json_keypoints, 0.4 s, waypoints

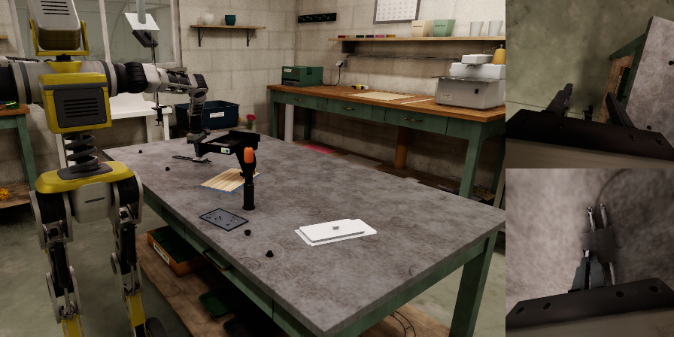R 349 -618 792, 4 -9 -100, -47 88 -9, 5. L 480 -18 1037, 26 0 -97, 0 -100 0, 62. Base. Camera -1305 225 1336, 77 -55 -32, -58 -81 0
{"right": {"points": [344.4, -607.2, 911.1, 354.6, -628.6, 792.8, 342.9, -606.7, 790.5]}, "left": {"points": [448.5, -18.5, 1152.9, 480.0, -59.3, 1037.1, 479.8, 22.5, 1037.1]}, "base": [0.0, 0.0, 0.000]}

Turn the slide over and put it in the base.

{"right": {"points": [343.6, -603.8, 925.4, 353.0, -623.2, 806.9, 343.9, -605.4, 805.0]}, "left": {"points": [457.4, -14.7, 1160.9, 480.3, -55.6, 1042.6, 473.0, 28.8, 1042.3]}}
